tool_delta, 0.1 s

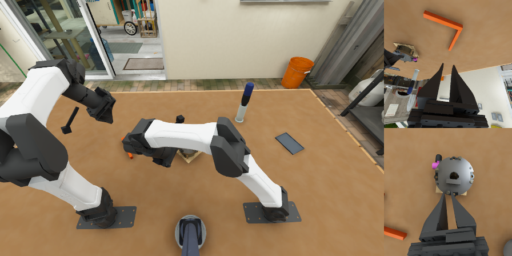R -58 548 389, 30 86 41, 86 -6 -50, 15. L -337 459 445, 38 87 33, -65 -1 76, 21. Camera 1403, 0 75 66, 100 0 0

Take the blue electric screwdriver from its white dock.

R501499498500500500500 L500500500
